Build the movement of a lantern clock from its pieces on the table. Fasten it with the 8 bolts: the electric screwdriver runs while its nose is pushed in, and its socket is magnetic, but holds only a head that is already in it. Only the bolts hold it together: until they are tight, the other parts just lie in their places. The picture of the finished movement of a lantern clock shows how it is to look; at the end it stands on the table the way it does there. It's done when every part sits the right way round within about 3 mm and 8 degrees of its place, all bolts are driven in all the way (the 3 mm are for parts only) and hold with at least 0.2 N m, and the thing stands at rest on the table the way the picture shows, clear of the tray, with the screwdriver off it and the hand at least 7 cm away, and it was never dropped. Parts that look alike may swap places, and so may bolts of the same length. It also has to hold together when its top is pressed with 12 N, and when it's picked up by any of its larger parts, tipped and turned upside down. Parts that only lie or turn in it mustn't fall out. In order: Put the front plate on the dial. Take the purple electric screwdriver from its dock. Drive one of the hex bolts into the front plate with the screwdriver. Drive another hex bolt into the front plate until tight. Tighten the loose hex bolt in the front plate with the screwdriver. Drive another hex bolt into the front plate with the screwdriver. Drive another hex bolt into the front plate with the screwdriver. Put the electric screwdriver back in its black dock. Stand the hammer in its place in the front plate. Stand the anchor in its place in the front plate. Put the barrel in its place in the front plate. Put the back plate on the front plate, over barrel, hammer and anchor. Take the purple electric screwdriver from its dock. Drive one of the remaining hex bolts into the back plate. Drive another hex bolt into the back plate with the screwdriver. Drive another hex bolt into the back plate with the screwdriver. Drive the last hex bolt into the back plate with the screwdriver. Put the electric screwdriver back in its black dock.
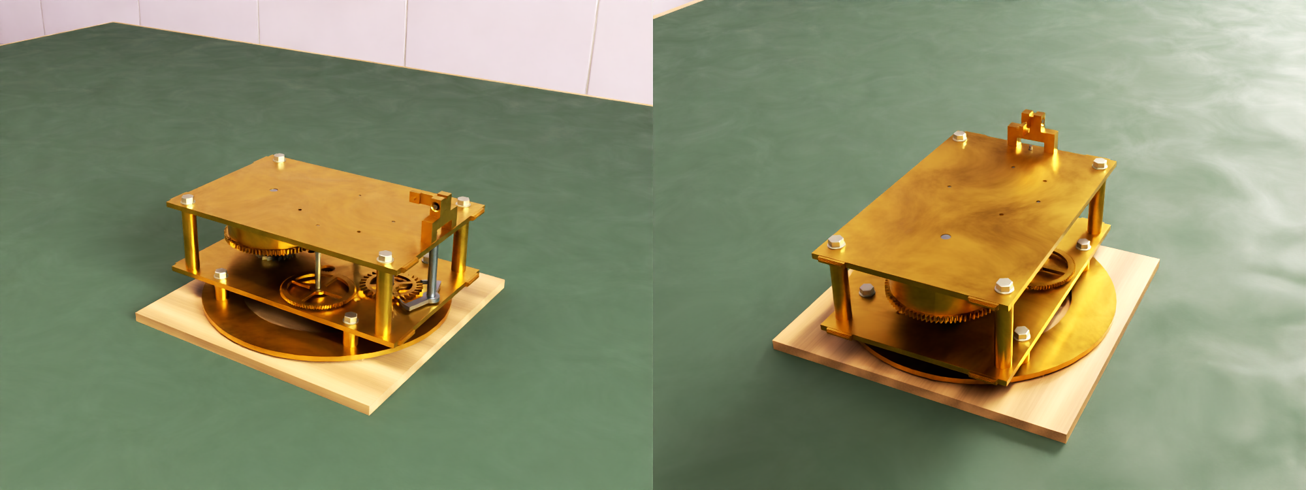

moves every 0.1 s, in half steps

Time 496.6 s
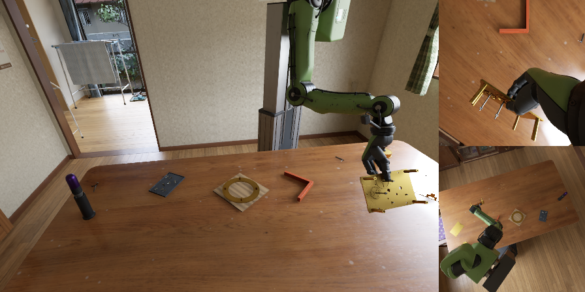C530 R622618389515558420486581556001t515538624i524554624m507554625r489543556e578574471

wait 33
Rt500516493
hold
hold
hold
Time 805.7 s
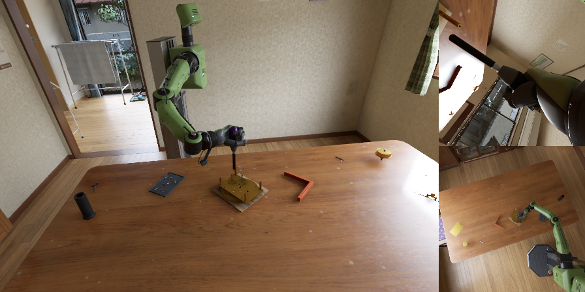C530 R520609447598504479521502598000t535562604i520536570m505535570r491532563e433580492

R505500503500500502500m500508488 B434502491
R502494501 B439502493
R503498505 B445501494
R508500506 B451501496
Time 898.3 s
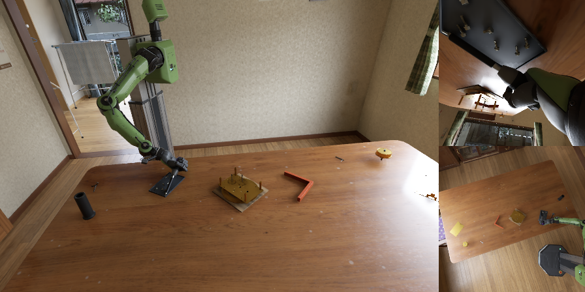C530 R457652471593484469524594523000t535563603i520536570m505535570r491532563e361592518

hold
hold
hold
hold
hold
hold
hold
Ri502510486
Rm500508488
Rr499511490
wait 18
Rm499508489
hold
hold
hold
R497496495500498498500
R498496490m500508489
R498496490500498498500
hold
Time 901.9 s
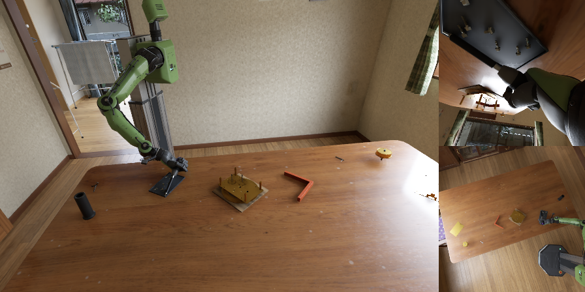C530 R457652470593483468525594523000t535563603i520536570m505535570r491532563e361592518

hold
R496496499m501508488
R498498507
R499498513500494502500
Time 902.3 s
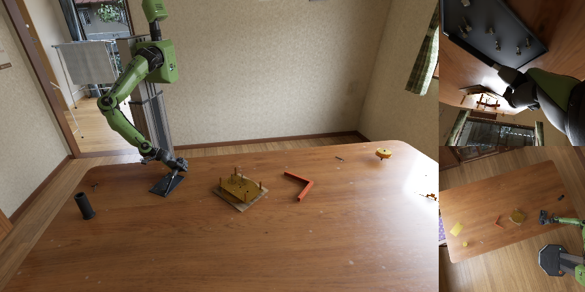C530 R457652470593483467525594522000t535563603i520536570m506535570r491532563e361592519

R501498510
R500496506500496502500
R500496500500498500500
R499496494
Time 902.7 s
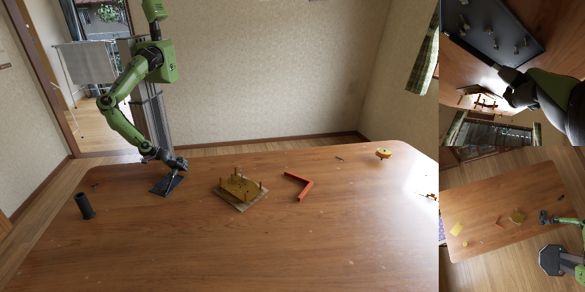C530 R457652471594484469524594523000t535563603i520536570m506535570r491532563e361591518

hold
hold
hold
Ri501510486
Rm500508489
hold
hold
hold
hold
hold
Rm499508489
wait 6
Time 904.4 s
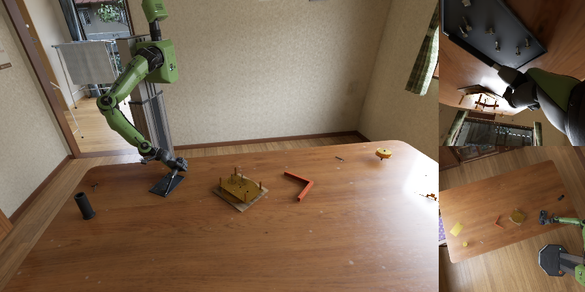C530 R456652470594483469524594523000t535563603i520536570m505535570r491532563e361591518

Rm500508488
Ri502510486
hold
hold
R500498500m501508489
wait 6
Rm500508488
hold
hold
hold
hold
hold
Rm499508488r500512491
hold
hold
hold
hold
hold
Ri501510486
Rr499511490
Rm500508488
hold
hold
hold
hold
Rr498511491
hold
hold
Rm501508489
Rr499511490
hold
hold
hold
hold
hold
Rm500508488
Rr500511490
hold
hold
hold
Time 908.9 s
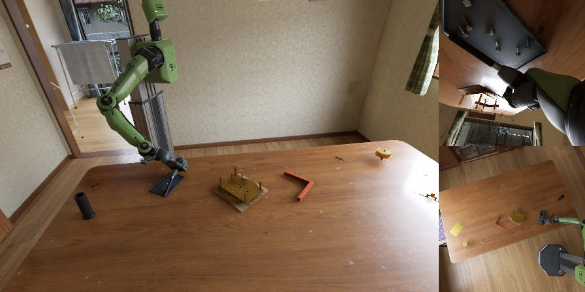C530 R456652470594483469524594523000t535563603i520536570m506535570r491532563e361591518

hold
R500498502i502510486
R501498504
R500498506500498502500
R500498508501498504500
R498494509502496508500m499508489r499511491
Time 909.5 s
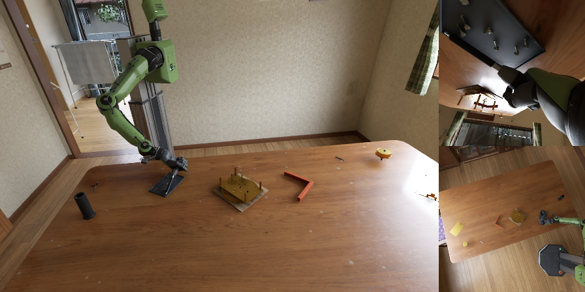C530 R457652471594485470523595523000t535563603i520536570m506535570r491532563e361590518

R499490511503494512500
R499486513505492519500
R502484514505492526500
R502486514506490530500
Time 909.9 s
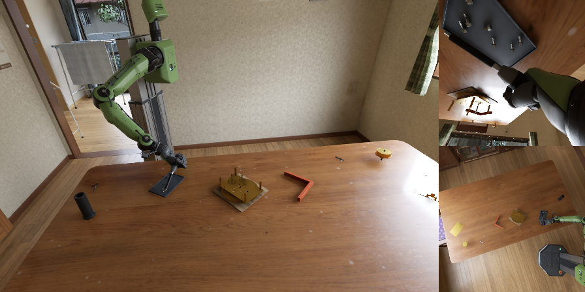C530 R457650474597499474508596527000t535563603i520536570m505535570r491532563e362580512

R502490514506490531500
R501494512506490530500
R500496508505490528500m500508488r498511491
R500500506504494524500
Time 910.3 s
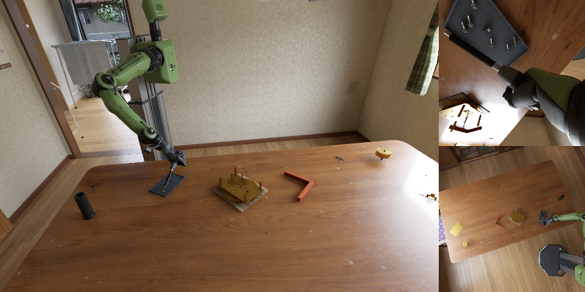C530 R457650476596520481487594531000t535563603i520536570m505535570r491532563e371563504

R500500506503496518500
hold
hold
R500500500m501508489
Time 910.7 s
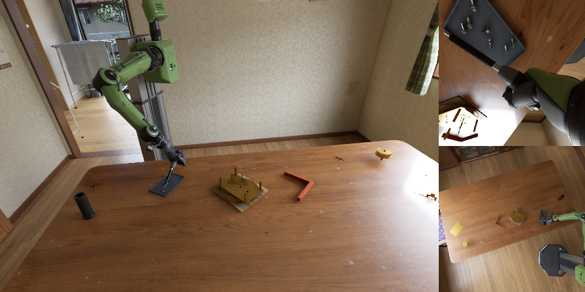C530 R457650477595525483482593532000t535563603i520536570m505535570r490532563e375558502

Rr499511491
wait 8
Rr500511491
Rm500508488
hold
Ri501509485
hold
hold
Rr499511491
hold
hold
hold
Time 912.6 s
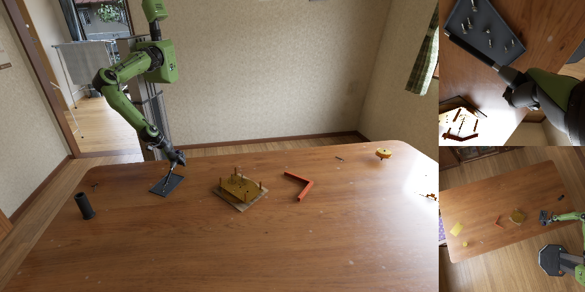C530 R457650477595525483482593531000t535563603i520536570m506535570r491532563e375558502

hold
Ri501510486r498511491
hold
hold
hold
hold
hold
hold
Rm500508489
hold
Rr499512491
Ri502510486
hold
hold
hold
Rr500511491
hold
hold
hold
hold
Rr499511491
hold
hold
hold
hold
hold
hold
Rr498511491
hold
hold
hold
hold
hold
hold
hold
Rr499511491
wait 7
Ri501510486r500511491
hold
hold
Rm500508488
